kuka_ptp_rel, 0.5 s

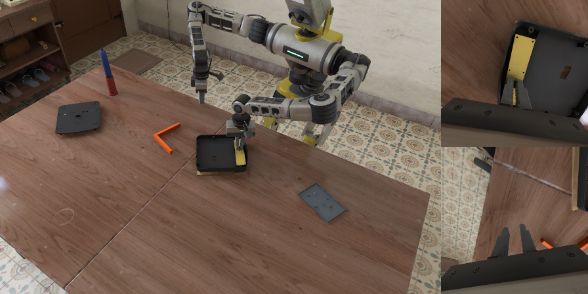R joints 112 70 -122 124 -90 77 99, 351 -290 857, 0 0 -100, 73 68 0, 23. L joints 90 10 -106 89 -91 75 124, 427 -6 804, 3 2 -100, 70 -71 0, 7. Torso joints 343. Base. Camera 1199 577 1748, -53 -47 -70, -67 74 1

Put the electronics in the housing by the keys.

L: PTP_REL {A1 -0.12, A2 0.26, A3 -0.12, A4 0.14, A5 -0.16, A6 -0.14, A7 -0.08}
L: GRIP(0.0)
